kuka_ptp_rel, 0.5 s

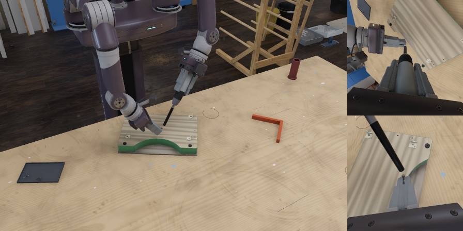R joints 1 70 17 85 90 37 9, 473 -63 92, 13 60 -79, 99 -14 5, 2. L joints 0 30 42 94 92 37 -88, 447 57 227, 21 -60 -78, 6 80 -60, 32. Torso joints 840. Base. Camera 1332 -429 899, -70 36 -62, 46 89 -1

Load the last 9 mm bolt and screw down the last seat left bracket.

R: PTP_REL {A1 -0.88, A2 -1.38, A3 -0.33, A4 1.07, A5 -0.60, A6 0.08, A7 1.86}
R: GRIP(0.1)
L: GRIP(22.1)
